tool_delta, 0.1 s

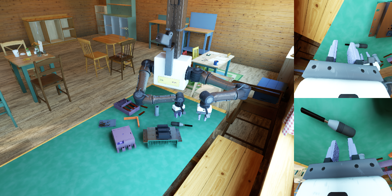R 266 910 1197, -1 100 0, -90 -1 -43, 28. L 402 786 1002, 0 100 0, -97 0 26, 30. Base. Camera 1024, 0 53 85, 100 0 0

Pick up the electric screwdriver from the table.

R500500500 L500500500500500500500 B500500550
